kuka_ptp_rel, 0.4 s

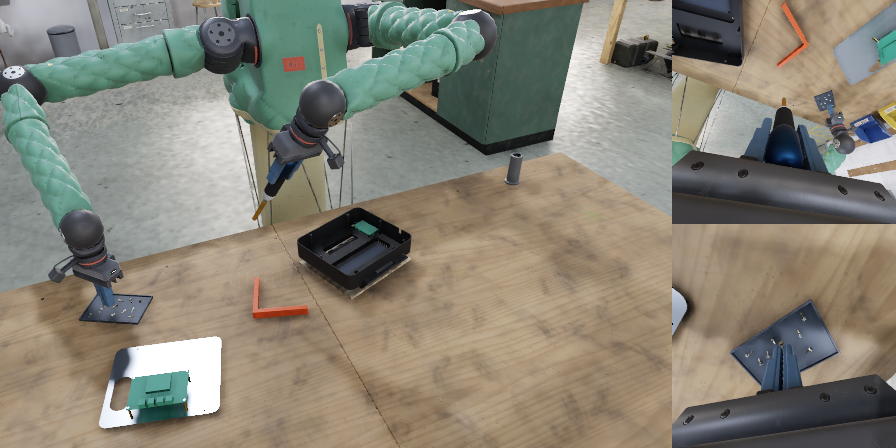R joints 46 89 -67 103 -96 69 64, 588 -702 40, 1 1 -100, -76 -65 -1, 2. L joints 101 5 -96 77 -48 77 87, 725 -282 354, -41 -34 -85, 38 -91 18, 34. Torso joints 666. Camera 1693 -548 913, -76 31 -57, 39 92 -2

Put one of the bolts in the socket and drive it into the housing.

R: PTP_REL {A1 -0.41, A2 2.33, A3 1.33, A4 8.03, A5 2.57, A6 -8.20, A7 -15.83}
R: GRIP(0.1)
L: PTP_REL {A1 -0.04, A2 -0.10, A3 -0.02, A4 -0.20, A5 0.01, A6 0.07, A7 -0.07}
L: GRIP(0.1)
